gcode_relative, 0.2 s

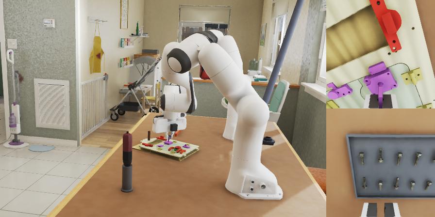R 478 -591 46, 0 0 -100, -68 -74 0, 9. L 428 -44 64, 0 -1 -100, -75 -67 0, 4. Camera 208 1623 590, 15 -96 -22, -99 -16 4

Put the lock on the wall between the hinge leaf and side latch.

T1 G91 G1 X0.0 Y0.0 Z0.0 A0.0 B0.0 C0.0 S9.3
T2 G91 G1 X0.2 Y0.5 Z0.3 A0.1 B-0.1 C0.0 S19.0
